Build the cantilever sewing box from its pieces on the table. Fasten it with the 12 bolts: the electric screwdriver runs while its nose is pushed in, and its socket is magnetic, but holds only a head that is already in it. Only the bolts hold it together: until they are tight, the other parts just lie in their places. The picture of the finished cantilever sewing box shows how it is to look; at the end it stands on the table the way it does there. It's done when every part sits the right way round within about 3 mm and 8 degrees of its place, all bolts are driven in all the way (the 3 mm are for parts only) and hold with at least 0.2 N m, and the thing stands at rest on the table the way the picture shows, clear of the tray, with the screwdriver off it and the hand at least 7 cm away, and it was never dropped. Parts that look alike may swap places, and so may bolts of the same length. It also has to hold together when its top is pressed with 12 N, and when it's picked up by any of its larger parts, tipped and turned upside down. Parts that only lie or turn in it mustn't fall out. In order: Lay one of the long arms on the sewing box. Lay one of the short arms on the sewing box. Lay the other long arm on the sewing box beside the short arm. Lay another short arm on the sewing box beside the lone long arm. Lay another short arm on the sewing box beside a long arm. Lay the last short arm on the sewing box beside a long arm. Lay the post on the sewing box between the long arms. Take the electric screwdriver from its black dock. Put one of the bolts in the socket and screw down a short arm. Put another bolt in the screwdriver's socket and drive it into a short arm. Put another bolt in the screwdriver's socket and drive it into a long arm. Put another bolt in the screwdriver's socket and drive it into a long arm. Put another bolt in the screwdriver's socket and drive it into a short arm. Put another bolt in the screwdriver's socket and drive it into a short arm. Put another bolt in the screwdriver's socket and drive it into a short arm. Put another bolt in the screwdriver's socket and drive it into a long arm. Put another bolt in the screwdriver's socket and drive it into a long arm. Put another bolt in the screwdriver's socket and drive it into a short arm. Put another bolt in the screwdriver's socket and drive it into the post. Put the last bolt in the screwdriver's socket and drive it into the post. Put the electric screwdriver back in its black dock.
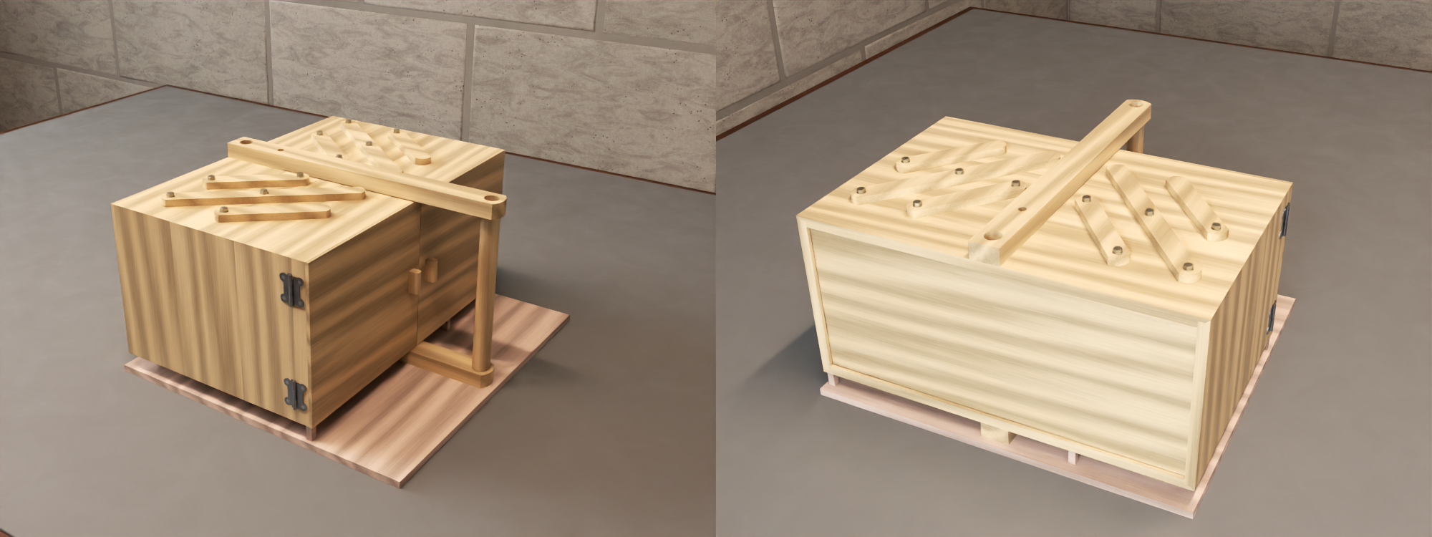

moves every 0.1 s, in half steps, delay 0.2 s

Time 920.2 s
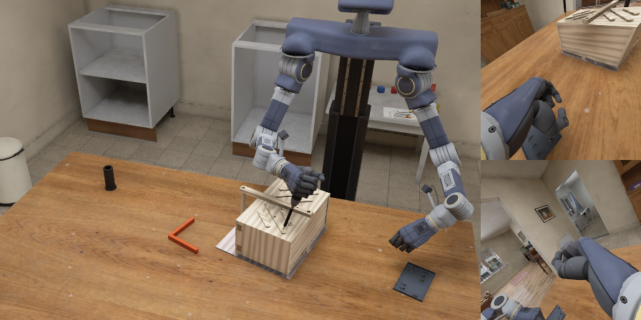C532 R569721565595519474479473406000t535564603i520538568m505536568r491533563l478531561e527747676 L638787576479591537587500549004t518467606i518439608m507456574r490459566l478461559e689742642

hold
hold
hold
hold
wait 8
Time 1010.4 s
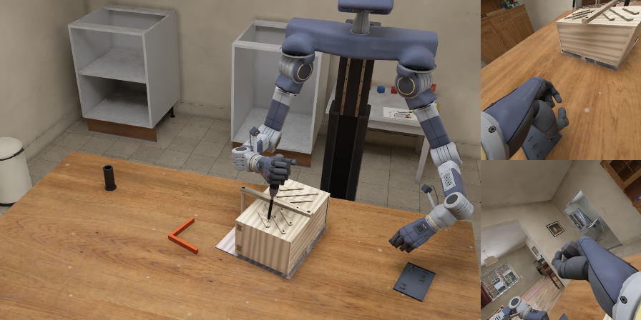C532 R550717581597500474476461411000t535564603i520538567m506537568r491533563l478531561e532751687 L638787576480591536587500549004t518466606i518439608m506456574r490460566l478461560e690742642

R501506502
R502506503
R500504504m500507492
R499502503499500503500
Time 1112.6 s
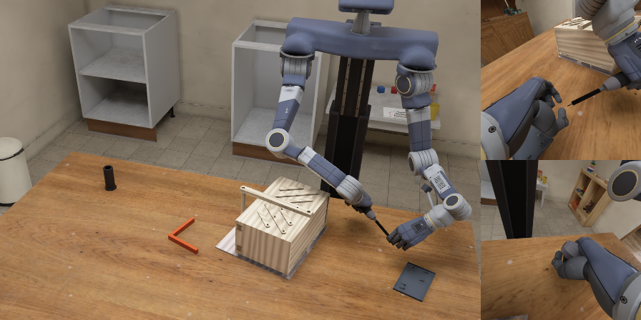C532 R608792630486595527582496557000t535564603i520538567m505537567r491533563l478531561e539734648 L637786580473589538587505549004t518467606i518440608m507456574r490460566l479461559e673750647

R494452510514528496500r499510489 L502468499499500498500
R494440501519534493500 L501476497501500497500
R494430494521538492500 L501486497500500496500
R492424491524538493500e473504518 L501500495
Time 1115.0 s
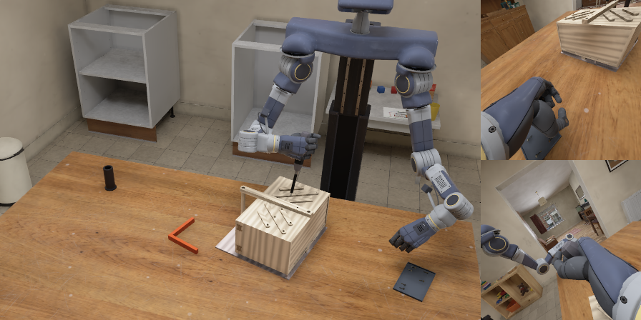C532 R570719625585521548553476418000t535564603i520538567m505537567r490533563l478531561e524749690 L638787576479591537587500549004t518467606i518440608m507456574r490460566l479461559e674749644

R501504502
R502502503
R500500504498500504500
R499500503
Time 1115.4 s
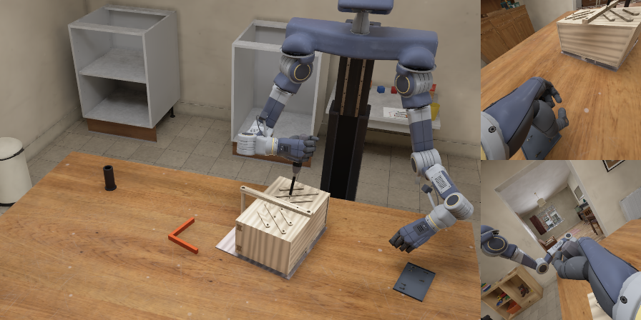C532 R569720625585521549553477418000t535564603i520538567m505537567r491533563l478531561e524749690 L638787576479591537587500549004t518467606i518440608m507456574r490460566l479461559e674749644

hold
R501500502
Rr499510490
hold
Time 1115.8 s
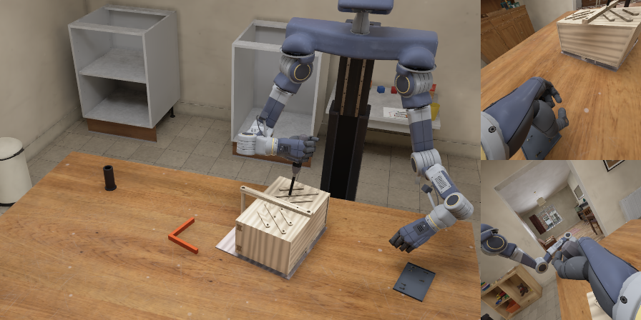C532 R569721625585522549553477418000t535564603i520538567m505537567r491533563l478531561e524749690 L638787576479591537587500549004t518467606i518440608m507456574r490460566l479461559e674749644

Rm500507492
hold
hold
hold
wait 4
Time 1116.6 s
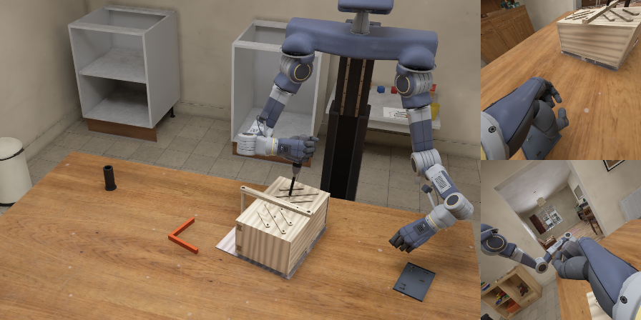C532 R569721625585522549553477418000t535564603i520538567m506537567r491533563l478531561e524749691 L638787576479591537587500549004t518467606i518440608m507456574r490460566l479461559e674749644

hold
hold
hold
hold
hold
hold
hold
Rm500507493
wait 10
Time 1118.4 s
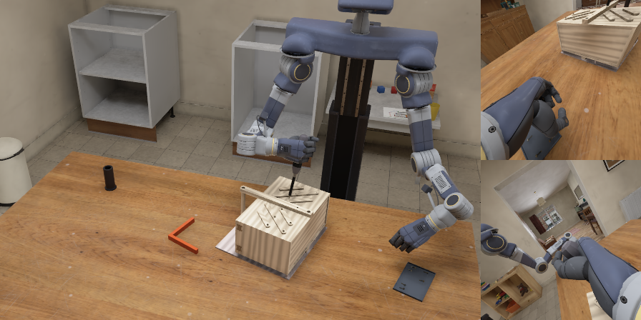C532 R569721625585522549553477418000t535564603i520538567m506537567r491533563l478531561e524749691 L638787576479591537587500549004t518467606i518440608m507456574r490460566l479461559e674749644

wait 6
R504498502
R506500503
R512504505
R515504505
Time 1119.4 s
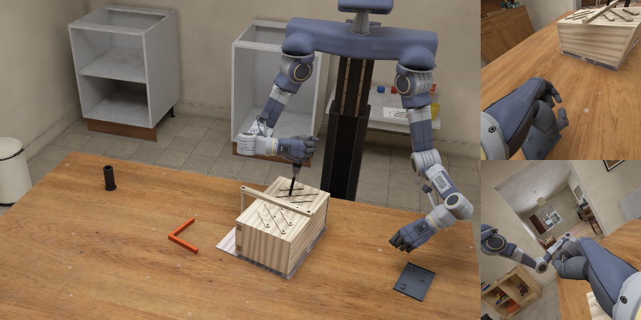C532 R570721625585522549553477418000t535564603i520538567m506537567r491533563l478531561e525749691 L638787576479591537587500549004t518467606i518440608m507456574r490460566l479461559e674749644

R513504506
R513504506
R509504504
R505502504
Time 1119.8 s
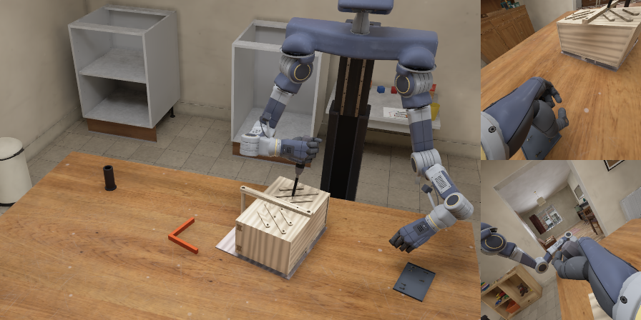C532 R573722626585522549553477418000t535564603i520538567m506537567r491533563l478531561e527750692 L638787576479591537587500549004t518467606i518440608m507456574r490460566l479461559e674749644

R500502504
R499502503
hold
hold
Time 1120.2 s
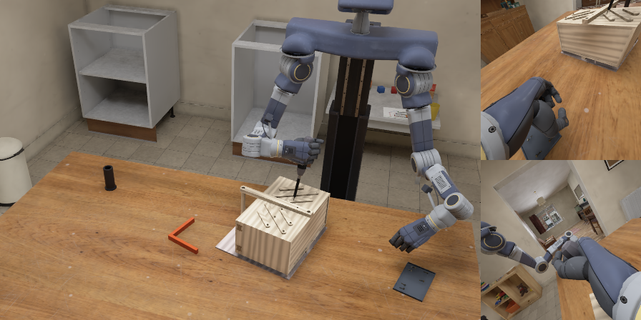C532 R574723626585522549553477418000t535564603i520538567m506537567r491533563l478531561e528750692 L638787576479591537587500549004t518467606i518440608m507456574r490460566l479461559e674749644

hold
hold
R499500503
hold
hold
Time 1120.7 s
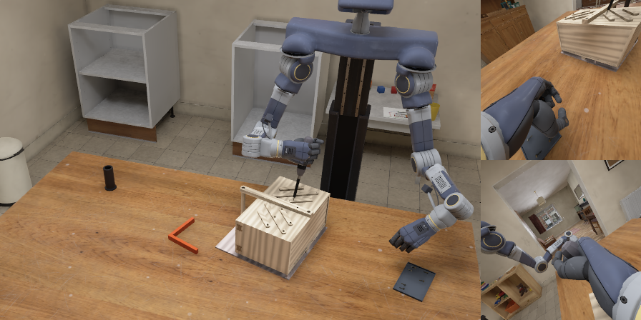C532 R574723626585522548553477418000t535564603i520538567m506537567r491533563l478531561e528750692 L638787576479591537587500549004t518467606i518440608m507456574r490460566l479461559e674749643

hold
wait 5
R499498503
R499494503
R497494502
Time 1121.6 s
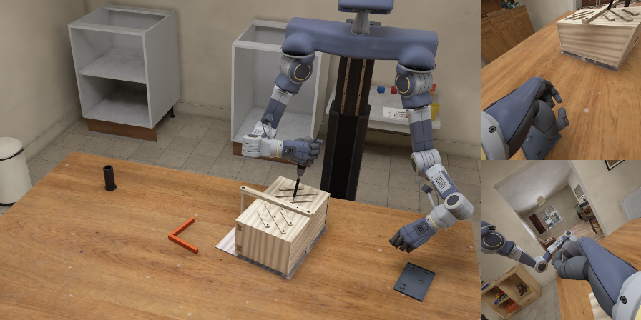C532 R574724626585522548553477418000t535564603i520538567m506537567r491533563l478531561e528750692 L638787576479591537587500549004t518467606i518440608m507456574r490460566l479461559e674749643

R494494501
R491494501m499507493
R486496499
R487498498
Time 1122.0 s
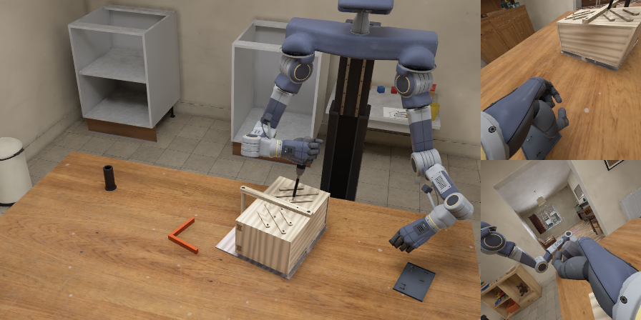C532 R573723626585522549553477418000t535564603i520538567m506537567r491533563l478531561e527750691 L638787576479591537587500549004t518467606i518440608m507456574r490460566l479461559e674749644

R491498501
R497500502
R499502503
R502502503
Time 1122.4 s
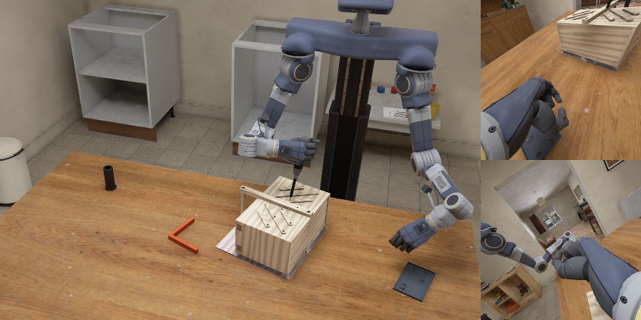C532 R570723625585522549553477418000t535564603i520538567m505537567r491533563l478531561e526749691 L638787576479591537587500549004t518467606i518440608m507456574r490460566l479461559e674749644

R502502503
Rm500507493
R502500503
R503500505
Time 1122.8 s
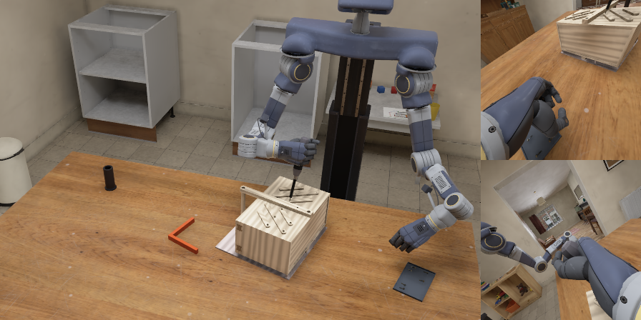C532 R570723625585522549553477418000t535564603i520538567m505537567r491533563l478531561e526750691 L638787576479591537587500549004t518467606i518440608m507456574r490460566l479461559e674749644

hold
R498496501502500499500l499510487
R494494494504502495500
R489490485509502492500
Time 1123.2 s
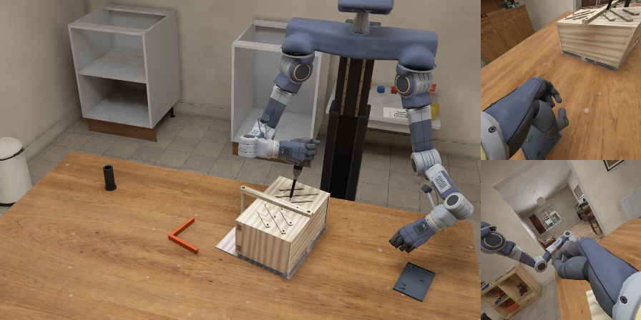C532 R571724626585522548553477418000t535564603i520538567m505537567r491533563l478531561e527750692 L638787576479591537587500549004t518467606i518440608m507456574r490460566l479461559e674749644

R484488481513500490500
R482488478513500490500m501507493
R482488478515502489500
R482486478515502489500
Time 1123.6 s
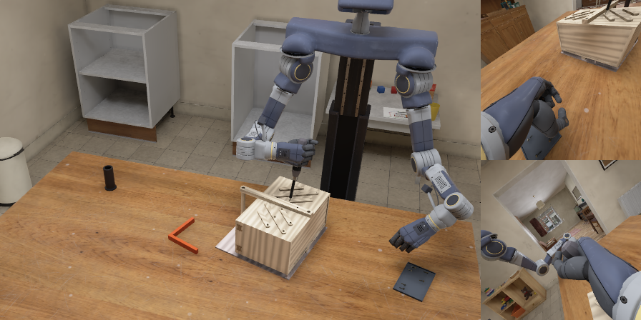C532 R568722623586514549551480416000t535564603i520538567m505537567r491533563l478531561e525749690 L638787576479591537587500549004t518467606i518440608m507456574r490460566l479461559e674749644

R483486480513502490500
R485488483511500491500
R488490486508500493500m500507493
R492494491505502497500l500510486e488492495
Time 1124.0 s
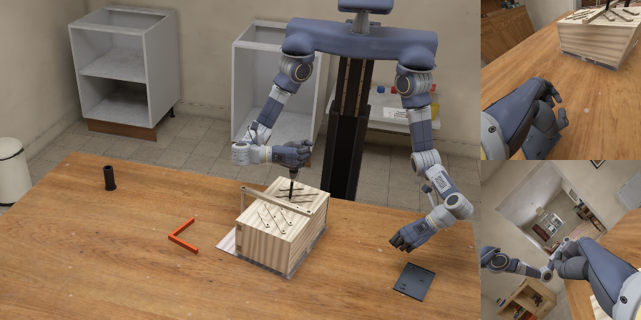C532 R564718616587500549548485414000t535564603i520538567m506537567r491533563l478531561e522747686 L638787576479591537587500549004t518467606i518440608m507456574r490460566l479461559e674749644

hold
Rm499507493
R502498503
hold
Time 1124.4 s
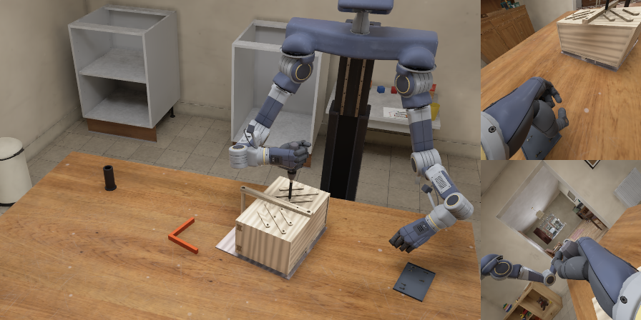C532 R562717614587495548548487413000t535564603i520538567m506537567r491533563l478531561e520746685 L638787576479591537587500549004t518467606i518440608m507456574r490460566l479461559e674749644

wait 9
Rm500507492
hold
hold
hold
Rl499510486
hold
hold
hold
hold
hold
Rm501507493
hold
hold
hold
Rm500507493
hold
hold
Rm499507493
hold
hold
Rr500510490l500511486
hold
hold
hold
R499500503r499510490
R501502502
R501502502i501507493
R502502503l499510486
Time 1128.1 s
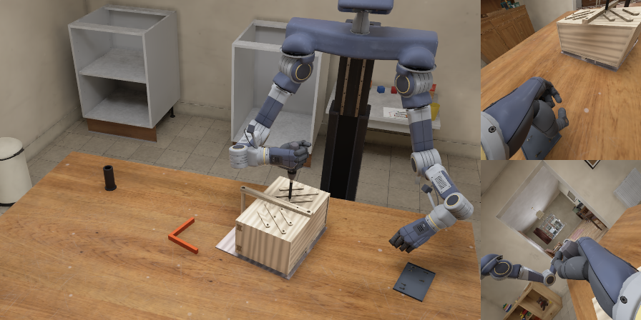C532 R562718614587495548547487413000t535564603i520538567m505537567r491533563l478531561e520746685 L638787576479591537587500549004t518467606i518440608m507456574r490460566l479461559e674749644

R502502503r498510490
Ri501507492
R500500504
Rm500507492
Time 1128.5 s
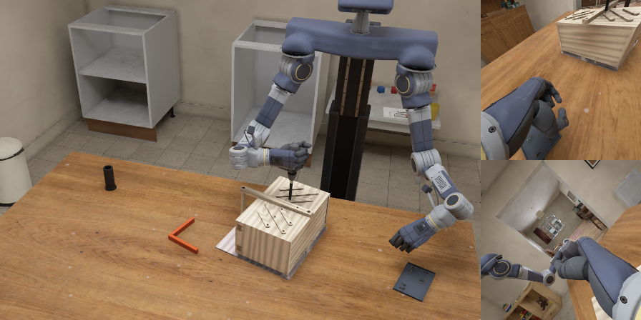C532 R562719614587495548547487413000t535564603i520538567m505537567r491533563l478531561e521746685 L638787576479591537587500549004t518467606i518440608m507456574r490460566l479461559e674749644

hold
R501498502
hold
hold
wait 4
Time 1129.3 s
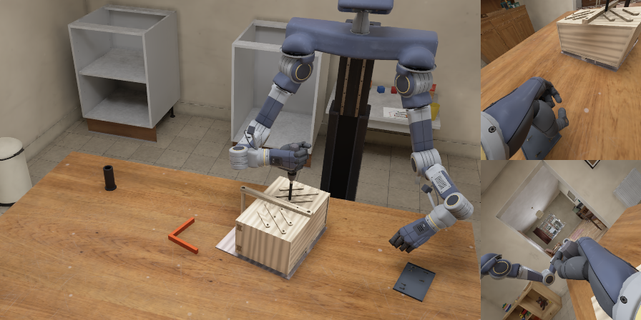C532 R562719614587495548548487413000t535564603i520538567m505537567r491533563l478531561e521746685 L638787576479591537587500549004t518467606i518440608m507456574r490460566l479461559e674749644

Rm501507493
hold
hold
hold
Rm500507493
hold
hold
Rm499507493
hold
Rr499510490
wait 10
Ri500506491m500507492
hold
hold
hold
hold
Ri501507492
hold
hold
hold
hold
hold
hold
hold
hold
hold
Rm501507493
hold
hold
hold
hold
Rm500507493
hold
Rm499507493r499511491
hold
Rl500511486
hold
hold
R502500503r499510490
R502504503
R504506502
R504508502l499510486
R502508503
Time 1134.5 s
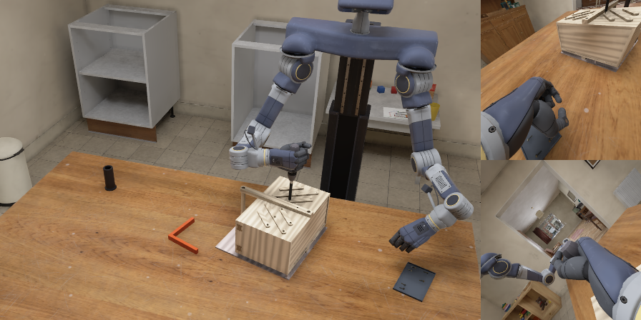C532 R563719615587496548547487413000t535564603i520538567m505537567r491533563l479531561e521746686 L638787576479591537587500549004t518467606i518440608m507456574r490460566l479461559e674749644

R502508503
hold
R501506502
hold
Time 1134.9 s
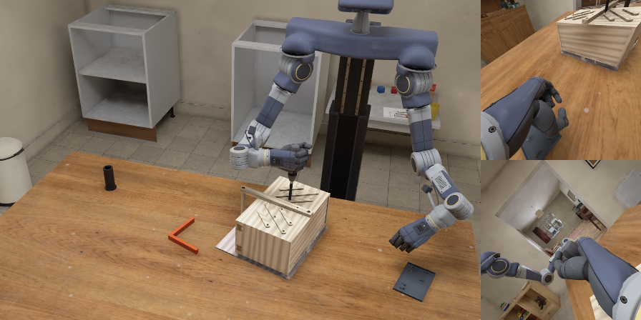C532 R563720615588497548548487413000t535564603i520538567m505537567r491533563l478531561e521746686 L638787576479591537587500549004t518467606i518440608m507456574r490460566l479461559e674749643

hold
hold
hold
R501506502
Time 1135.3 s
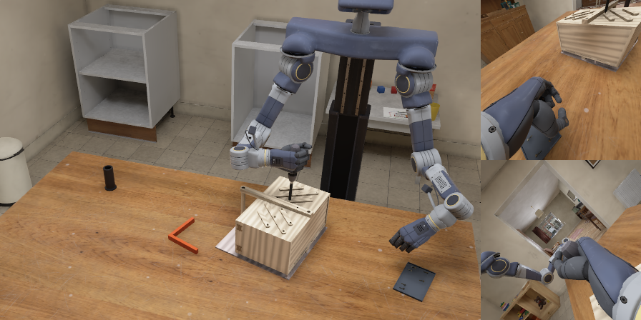C532 R563720615588497548548487413000t535564603i520538567m505537567r491533563l478531561e521746686 L638787576479591537587500549004t518467606i518440608m507456574r490460566l479461559e674749643

hold
hold
R501506502
R501508502m500507493
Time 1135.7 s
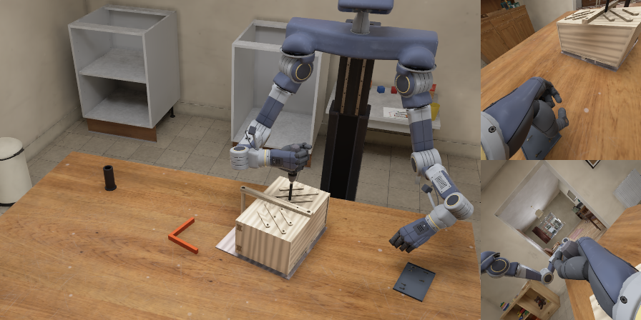C532 R563720615587497548548487413000t535564603i520538567m505537567r491533563l478531561e521746686 L638787576479591537587500549004t518467606i518440608m507456574r490460566l479461559e674749643

hold
hold
hold
Rr498510490
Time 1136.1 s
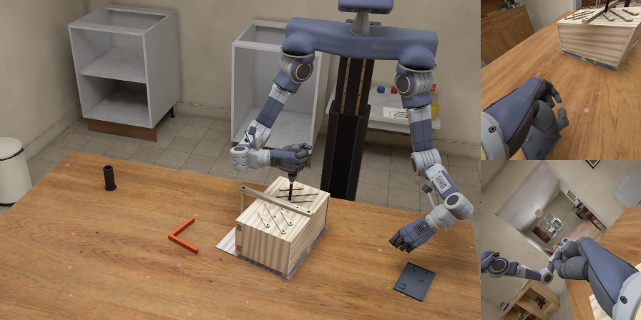C532 R563721615588498548548487413000t535564603i520538567m505537567r491533563l478531561e521747686 L638787576479591537587500549004t518467606i518440608m507456574r490460566l479461559e674749643

R500508500
hold
hold
Ri500507493
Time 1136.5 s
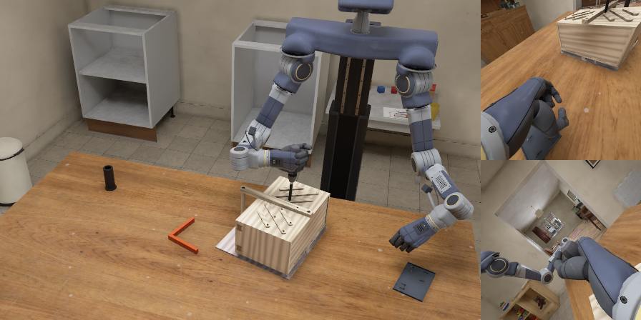C532 R563721615588498548548487413000t535564603i520538567m505537567r490533563l478531561e521747686 L638787576479591537587500549004t518467606i518440608m507456574r490460566l479461559e674749643

hold
R501508502
Ri501507492
Rm500507492
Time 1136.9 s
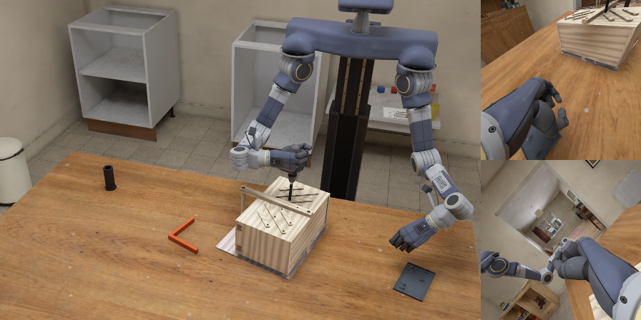C532 R563721615588497548548487413000t535564603i520538567m505537567r490533563l478531561e521747686 L638787576479591537587500549004t518467606i518440608m507456574r490460566l479461559e674749643

R500508500
hold
Rr499510490
hold
